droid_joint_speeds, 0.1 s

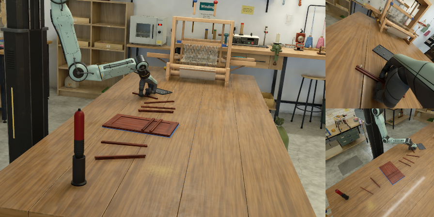R joints -31 8 97 29 -81 -38, 441 353 -4, -13 4 -99, 30 95 0, 7, tips 22 38 128, 24 75 130, 8 52 89, -13 49 79. Torso joints 611. Base. Camera 1140 -1741 566, -26 93 -28, 96 29 7

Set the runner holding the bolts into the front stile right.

[0.00, 0.00, 0.01, 0.00, 0.00, 0.00, 1.00, 0.000, 0.011, 0.000, 0.000, 0.000, 0.000, 0.000, 0.000, 0.000, 0.000, 0.000, 0.000, 0.000, 0.000, 0.000, 0.00]
